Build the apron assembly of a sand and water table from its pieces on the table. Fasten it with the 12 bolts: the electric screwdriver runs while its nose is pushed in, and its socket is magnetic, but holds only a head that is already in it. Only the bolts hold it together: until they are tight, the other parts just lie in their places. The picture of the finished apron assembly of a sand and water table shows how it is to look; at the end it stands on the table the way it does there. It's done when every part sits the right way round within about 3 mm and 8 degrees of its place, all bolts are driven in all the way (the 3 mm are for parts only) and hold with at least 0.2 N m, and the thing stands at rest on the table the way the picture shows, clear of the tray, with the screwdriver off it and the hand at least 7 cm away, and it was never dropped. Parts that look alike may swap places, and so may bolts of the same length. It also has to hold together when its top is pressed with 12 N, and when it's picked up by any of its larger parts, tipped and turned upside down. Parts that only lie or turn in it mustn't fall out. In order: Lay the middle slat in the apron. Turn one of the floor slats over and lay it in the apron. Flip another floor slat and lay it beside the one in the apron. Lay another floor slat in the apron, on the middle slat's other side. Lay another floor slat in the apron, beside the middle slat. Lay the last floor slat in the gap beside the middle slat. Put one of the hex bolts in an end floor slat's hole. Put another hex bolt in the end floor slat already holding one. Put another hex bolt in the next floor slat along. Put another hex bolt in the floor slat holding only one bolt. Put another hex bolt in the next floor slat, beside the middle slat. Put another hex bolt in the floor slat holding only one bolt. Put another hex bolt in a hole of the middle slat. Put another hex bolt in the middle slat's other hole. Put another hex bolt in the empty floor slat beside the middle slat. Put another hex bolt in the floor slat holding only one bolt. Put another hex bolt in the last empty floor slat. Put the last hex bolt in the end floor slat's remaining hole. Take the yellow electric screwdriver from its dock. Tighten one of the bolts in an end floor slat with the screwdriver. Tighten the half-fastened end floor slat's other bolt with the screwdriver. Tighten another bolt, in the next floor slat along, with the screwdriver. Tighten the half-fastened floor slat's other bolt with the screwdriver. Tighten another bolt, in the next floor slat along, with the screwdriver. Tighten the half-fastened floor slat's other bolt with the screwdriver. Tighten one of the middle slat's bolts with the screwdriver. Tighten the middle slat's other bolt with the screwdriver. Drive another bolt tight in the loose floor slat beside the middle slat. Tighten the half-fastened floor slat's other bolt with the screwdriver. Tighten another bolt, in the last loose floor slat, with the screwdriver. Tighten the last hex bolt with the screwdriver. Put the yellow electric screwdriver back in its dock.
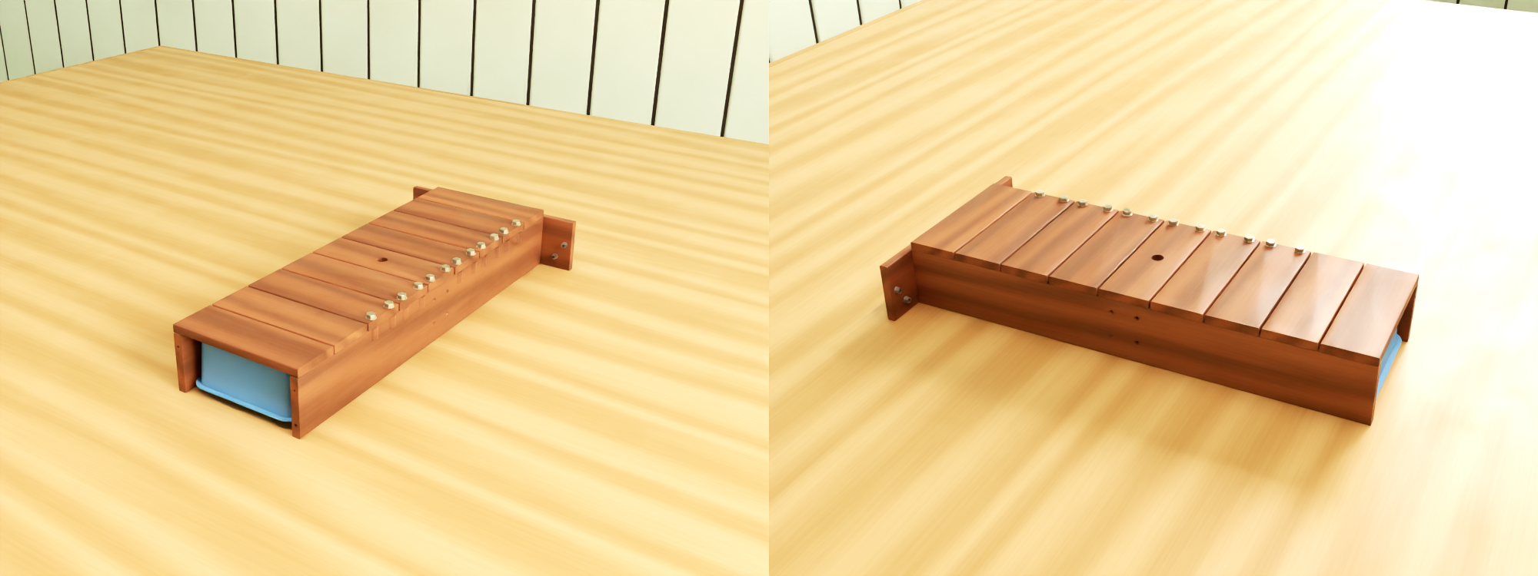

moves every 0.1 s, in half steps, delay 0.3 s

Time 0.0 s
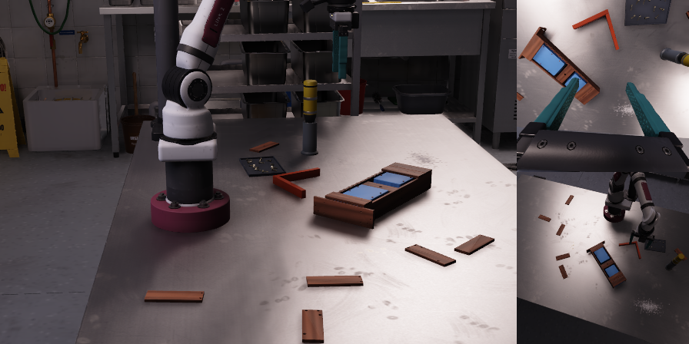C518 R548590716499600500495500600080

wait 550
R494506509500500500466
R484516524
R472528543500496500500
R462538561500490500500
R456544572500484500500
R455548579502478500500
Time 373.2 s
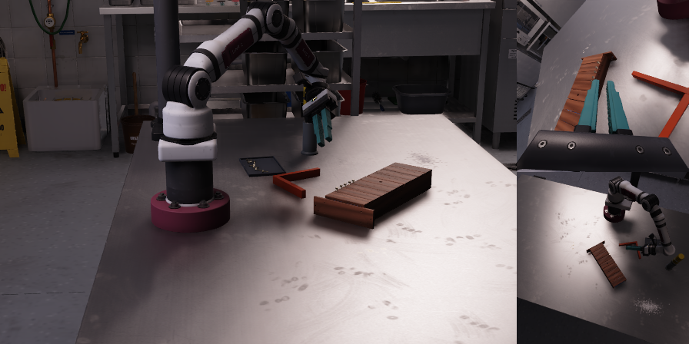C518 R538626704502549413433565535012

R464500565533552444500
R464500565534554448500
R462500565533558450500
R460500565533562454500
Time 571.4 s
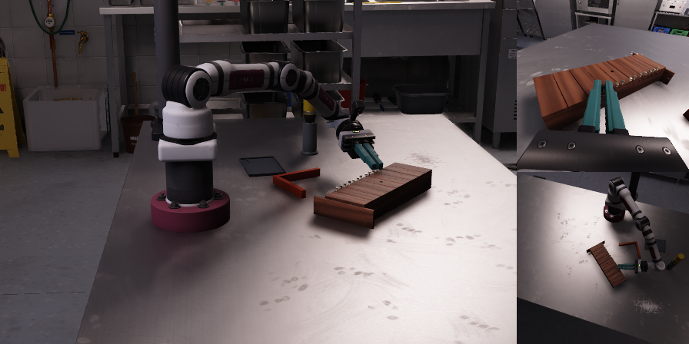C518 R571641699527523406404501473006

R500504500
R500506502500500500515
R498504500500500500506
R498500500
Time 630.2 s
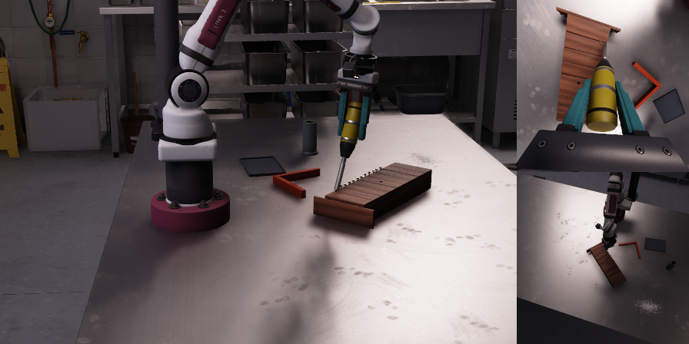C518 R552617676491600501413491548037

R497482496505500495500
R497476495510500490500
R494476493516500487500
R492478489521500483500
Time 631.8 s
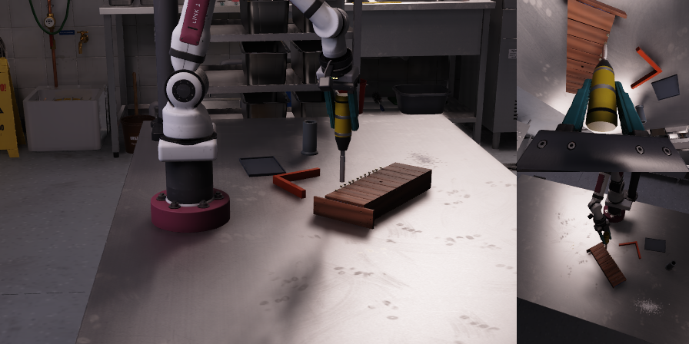C518 R548610671516593533411499546037

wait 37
R498498498
R497502496
R497504495
R497504496
R500502498
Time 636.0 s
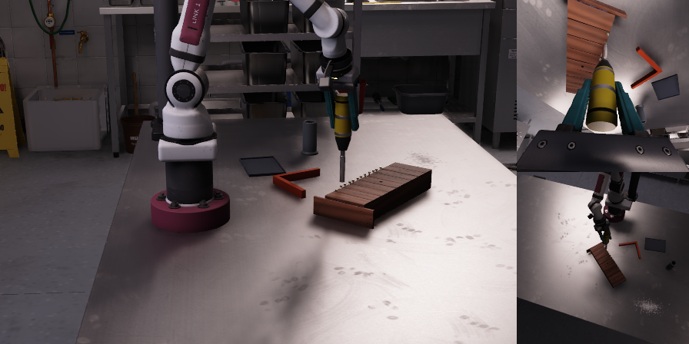C518 R548610671516593533411499546037

R500502500
R500502500
R500504500
R500506500
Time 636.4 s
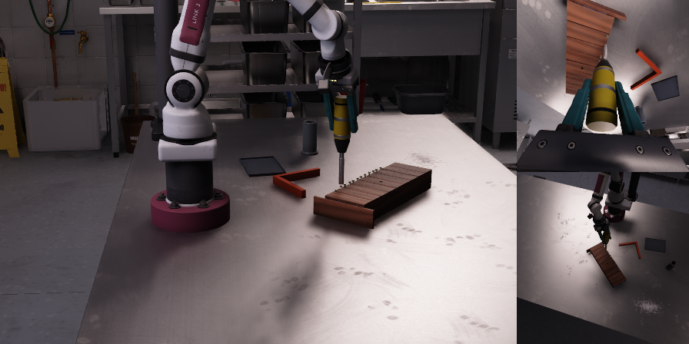C518 R547612670516593533411499546037

R500506502
R500506502
R500508502
R500510500
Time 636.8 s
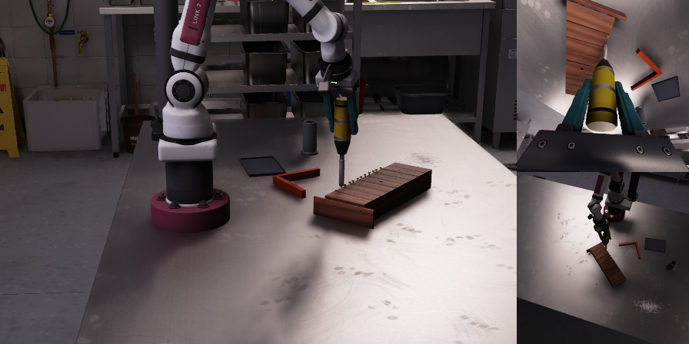C518 R547612670516593533411499546037

hold
R500506500
hold
hold
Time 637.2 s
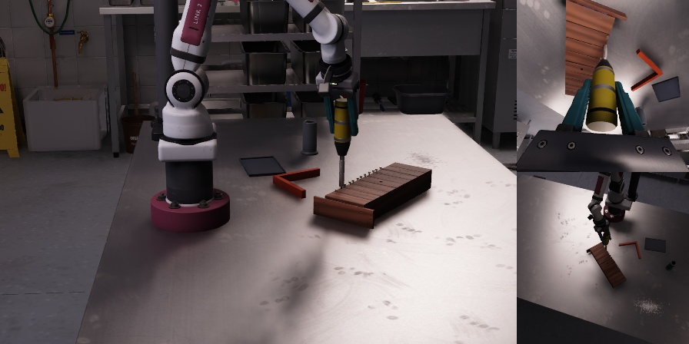C518 R547613671516593533411499546037

hold
hold
hold
hold
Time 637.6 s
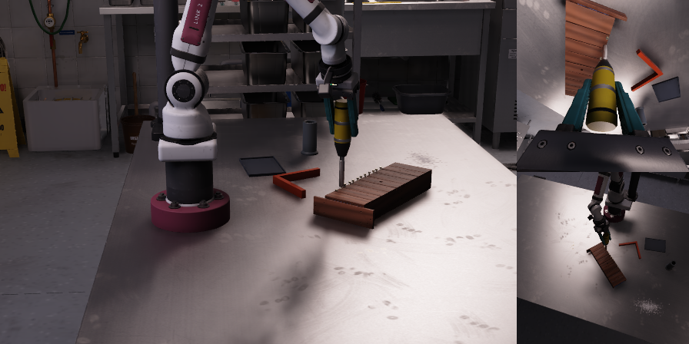C518 R547614671516593533411499546037

hold
R500506500
hold
hold
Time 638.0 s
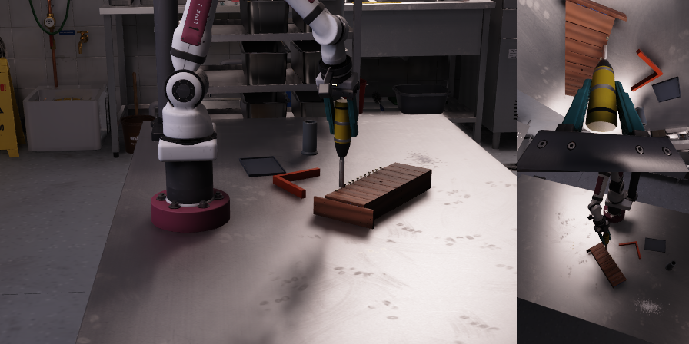C518 R547614671516593533411499546037

hold
hold
hold
hold
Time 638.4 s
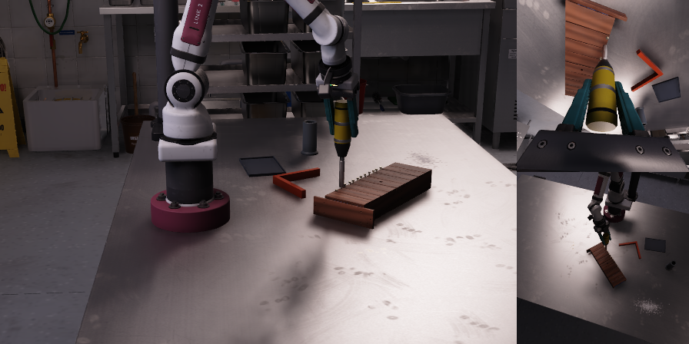C518 R547614671516593533411499546037

hold
hold
R500506500
hold
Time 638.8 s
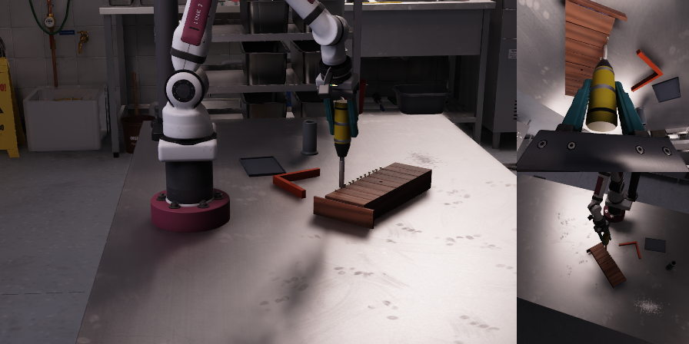C518 R547614671516593533411499546037

hold
hold
hold
hold
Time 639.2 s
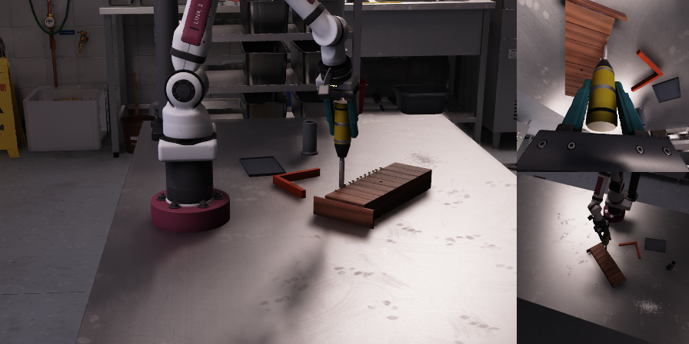C518 R547614671516593533411499546037

R500506500
hold
hold
hold
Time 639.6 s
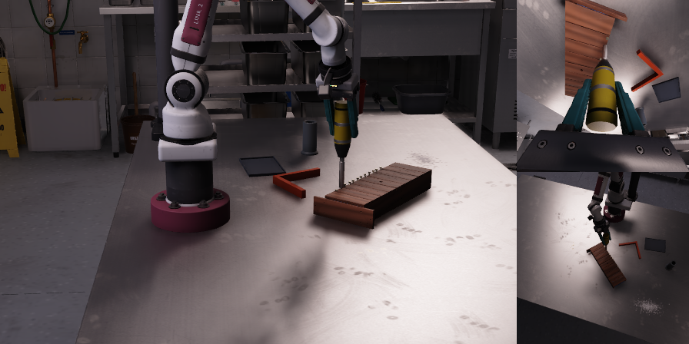C518 R547614671516593533411499546037

hold
hold
hold
R500506500
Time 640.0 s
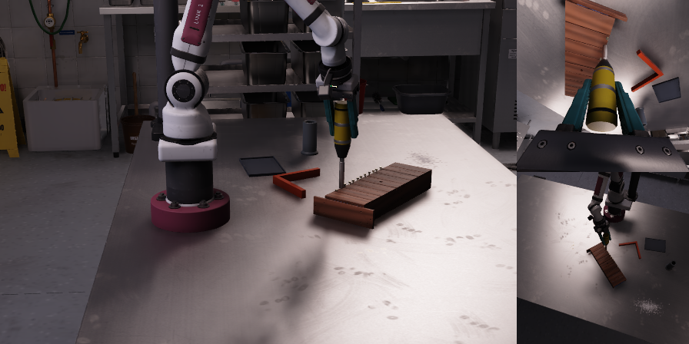C518 R547614671516593533411499546037

hold
hold
hold
hold
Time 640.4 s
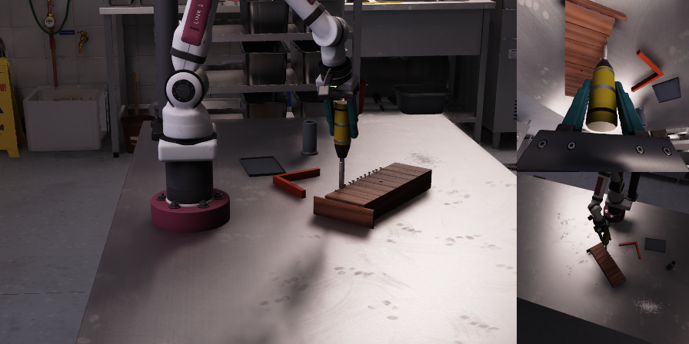C518 R547615671516593533411499546037

hold
hold
hold
R500506500
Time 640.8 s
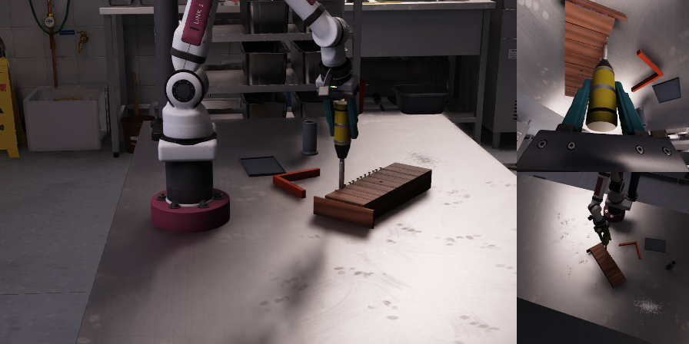C518 R547615671516593533411499546037

hold
hold
hold
hold
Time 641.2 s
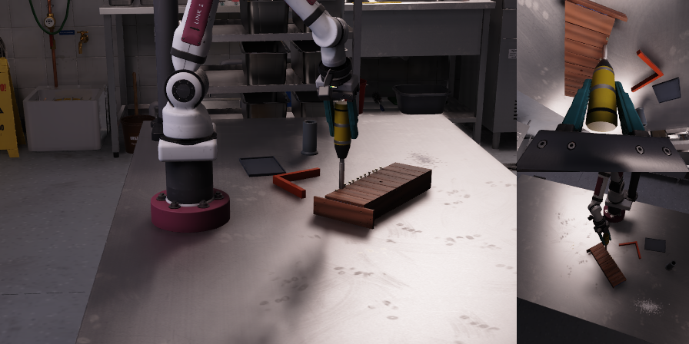C518 R547615671516593533411499545037

hold
hold
hold
hold
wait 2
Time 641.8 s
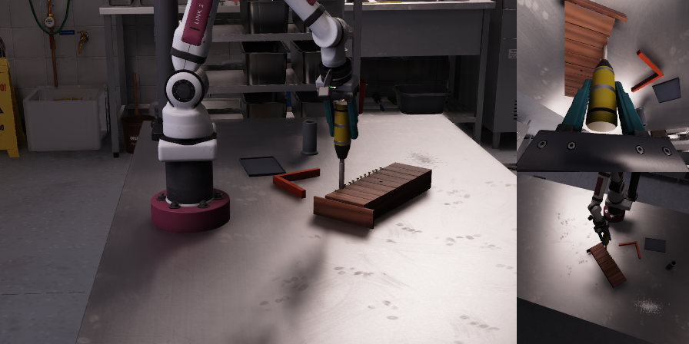C518 R547615671516593533411499546037

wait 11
R500504500
hold
hold
hold
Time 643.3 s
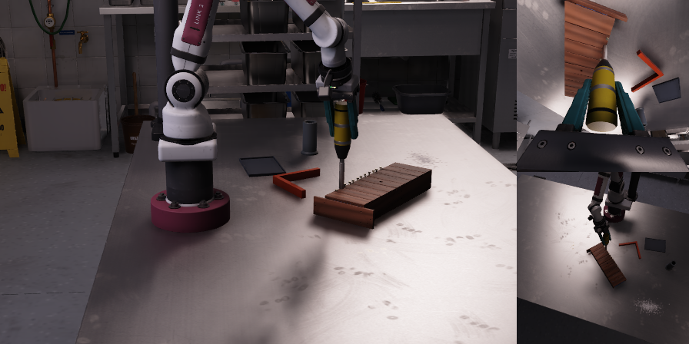C518 R547615671516593533411499546037

hold
hold
hold
hold
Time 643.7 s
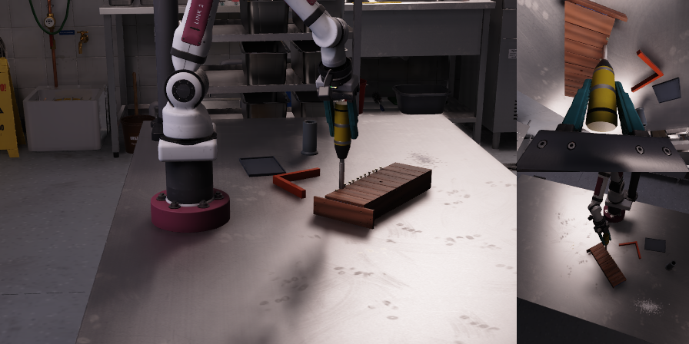C518 R547615671516593533411499546037

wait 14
R500502502498500500500
R503500504494500501500
R506500511491500506500
R514500518486500511500
R519502525482500514500
R523504530479500517500
R525506532479500517500
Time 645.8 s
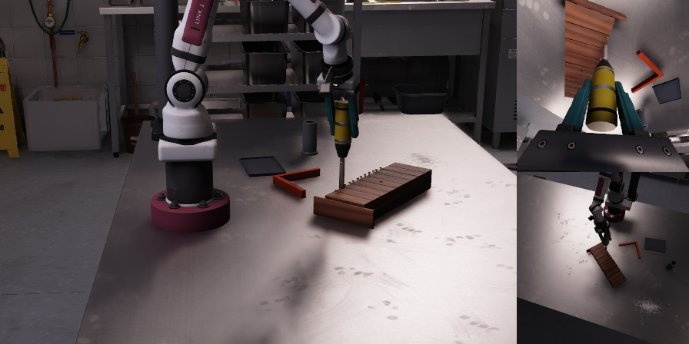C518 R548614672514594530411498546037

R522508528481498516500
R519508523484500513500
R514506518488500509500
R511504512493500506500
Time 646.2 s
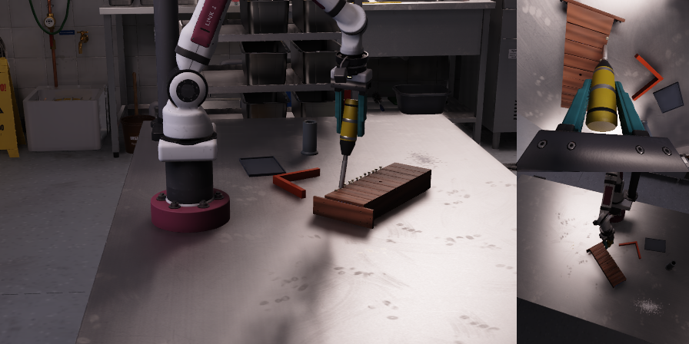C518 R552615677500599512412494547037

R505502505496500503500
R502500502
R502496500
R502492500502500498500
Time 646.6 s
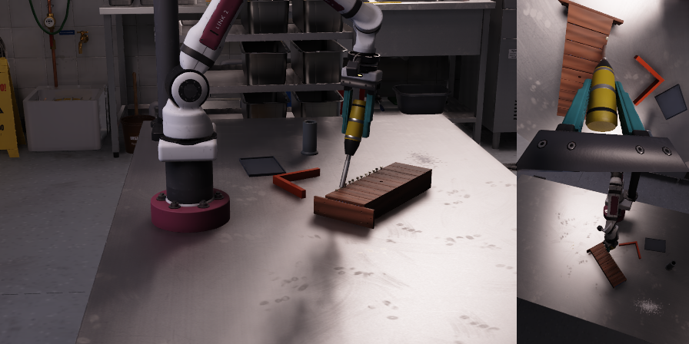C518 R555617680491600502412492548037

R500486498501500496500
R497482496505500493500
R494480493512500489500
R489478488520498486500
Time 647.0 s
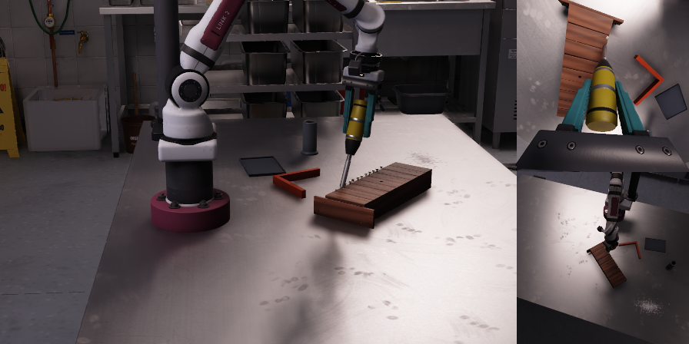C518 R555616680491600501413492548037

R487478484523498483500
R484482481523500481500
R484486481523502481500
R484490481521500483500
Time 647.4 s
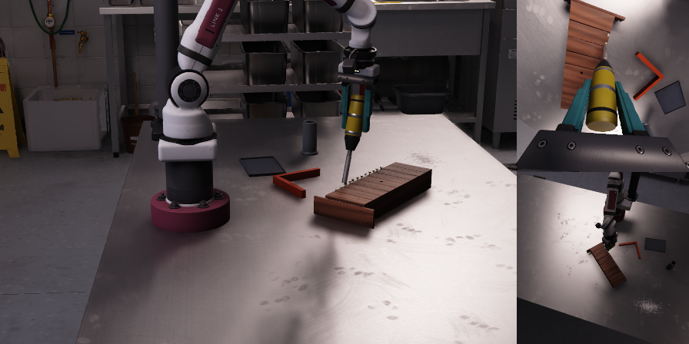C518 R554613679499599510412494547037

R489494484516500487500
R491496488509500492500
R497498495504500497500
hold
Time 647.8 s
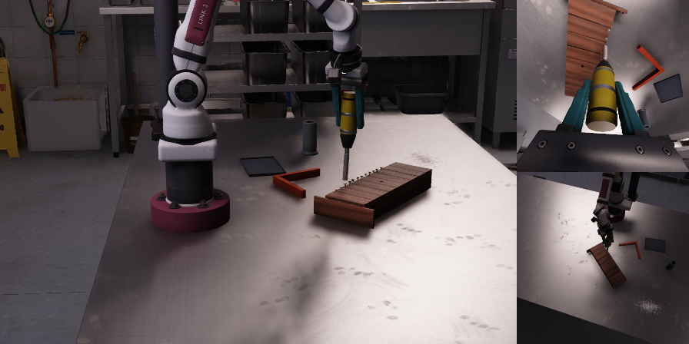C518 R551610675512596527411498546037

hold
hold
hold
hold
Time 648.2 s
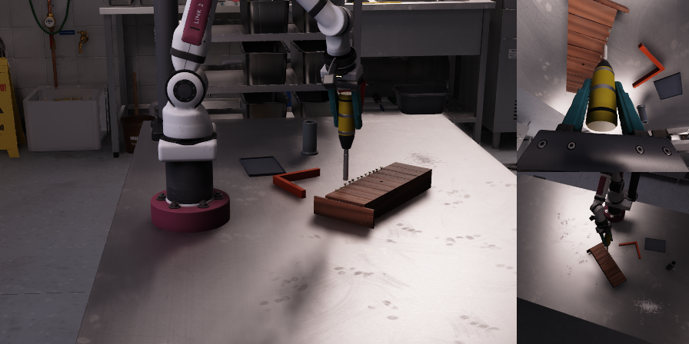C518 R550610674515594531411499546037

R498498500502500500500
hold
hold
hold
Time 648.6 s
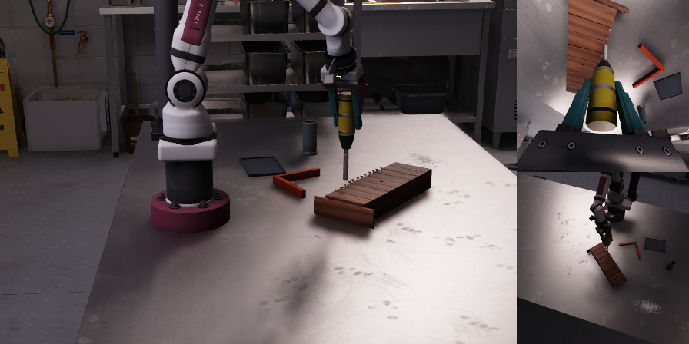C518 R550610674515594531411499546037

hold
hold
hold
hold
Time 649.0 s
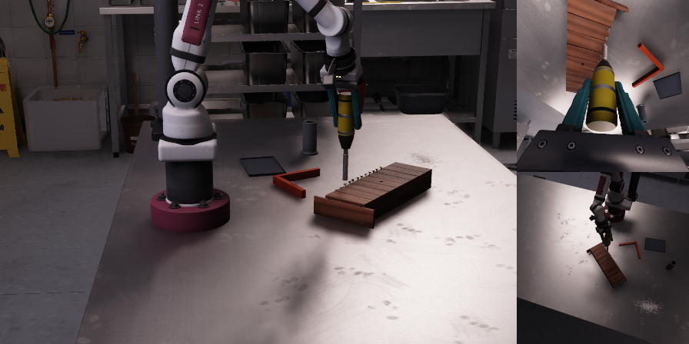C518 R550610674515593532411499546037

hold
hold
hold
hold
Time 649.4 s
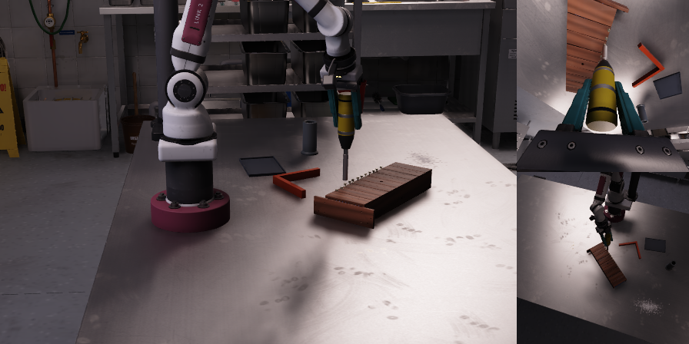C518 R550610674515594532411499546037

hold
hold
hold
hold
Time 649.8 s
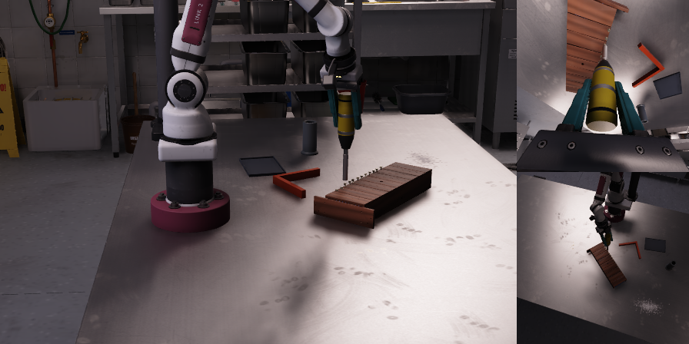C518 R550610674515594532411499546037

hold
hold
hold
hold
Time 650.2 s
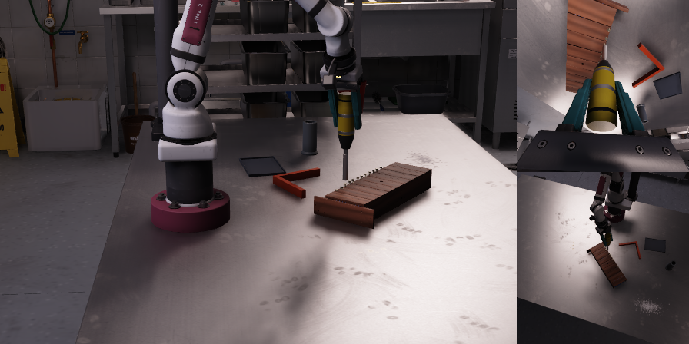C518 R550610674515594532411499546037

hold
hold
hold
hold
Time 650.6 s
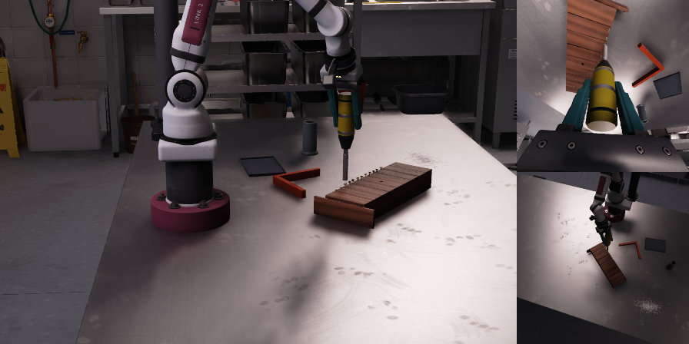C518 R550610674515594532411499546037

hold
hold
hold
hold
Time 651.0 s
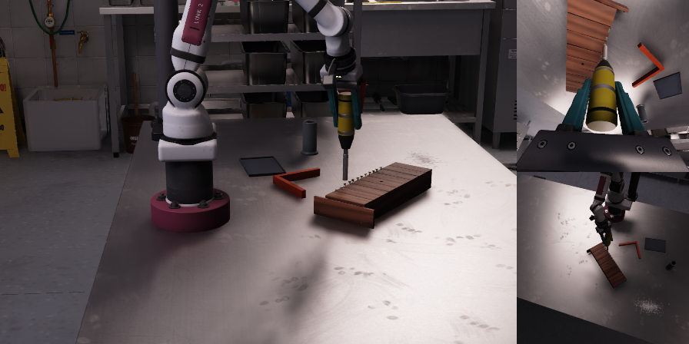C518 R550610674515594532411499546037

hold
hold
hold
hold
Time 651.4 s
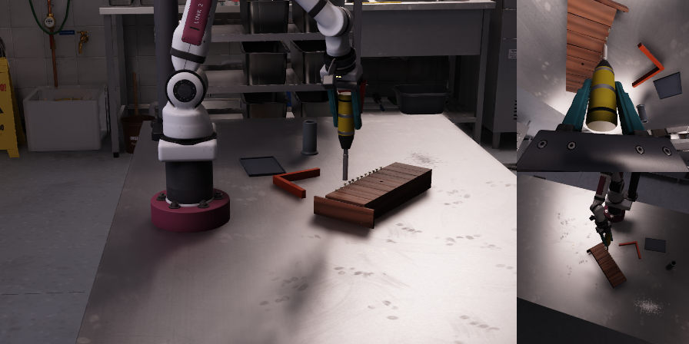C518 R550610674515594532411499546037

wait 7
R500504498
R500508498
R500508498
hold
R500502500
hold
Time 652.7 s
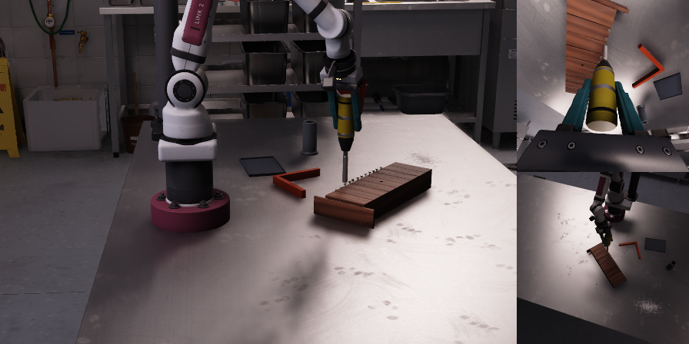C518 R550612674515593532411499546037

R500500500
hold
R502500500
hold
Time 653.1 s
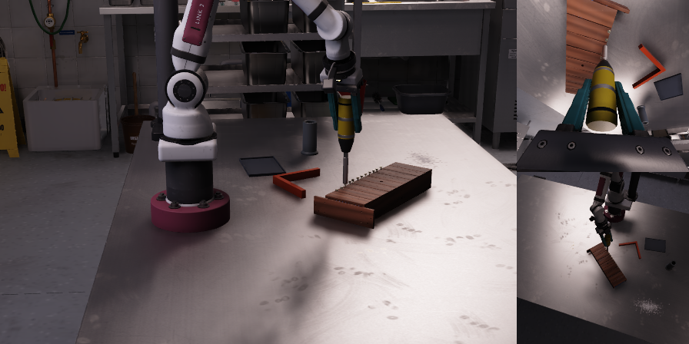C518 R550612674516593532411499546037

R500500502
hold
R498502500
R500502500
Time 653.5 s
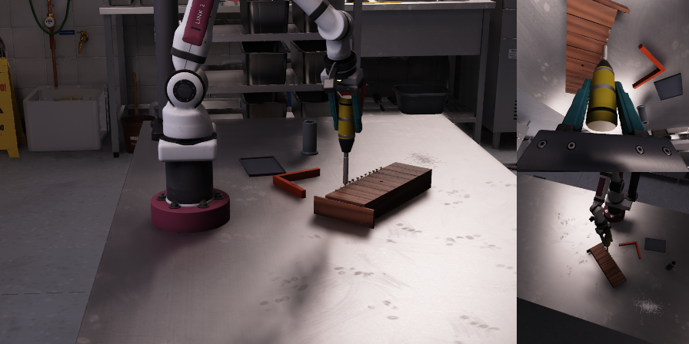C518 R550612674515593532411499546037

R500504500
hold
R500504500
hold
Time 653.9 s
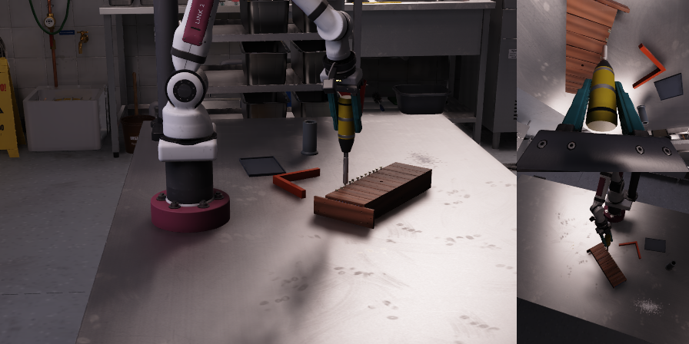C518 R550612674516593532411499546037

hold
hold
hold
hold
